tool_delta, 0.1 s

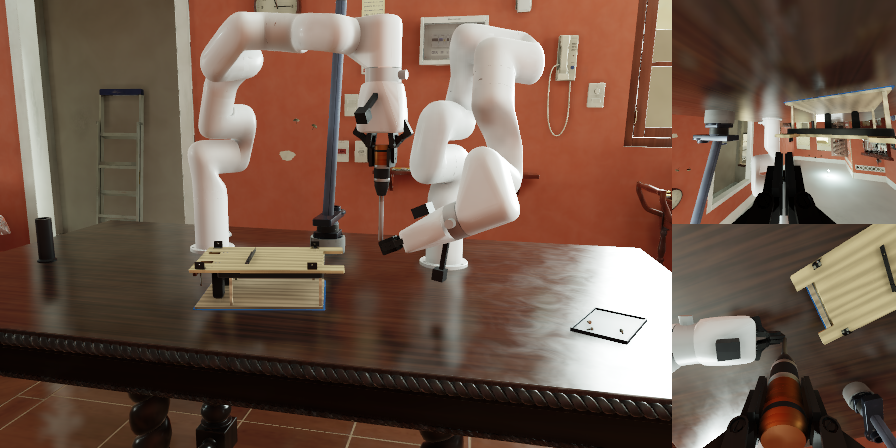R 99 82 1183, 1 100 -1, -87 1 49, 34. L 122 275 1168, -76 43 49, -54 0 -84, 2. Camera 386, 0 19 98, 100 -1 0

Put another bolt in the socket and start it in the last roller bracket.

R500500500500500500490 L500500500500500500514
